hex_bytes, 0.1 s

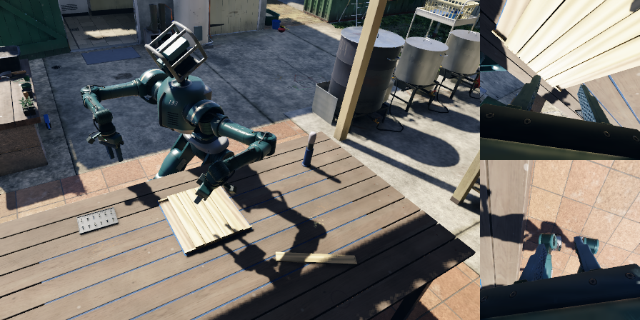R -512 1008 1279, 13 99 -8, -85 15 50, 47. L -94 958 1005, -33 88 35, -42 19 -89, 62. Base. Camera 1104, 4 61 79, 100 -6 0

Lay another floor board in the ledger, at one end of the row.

80080080080080080093A91B8087D57CC88B784658800800800
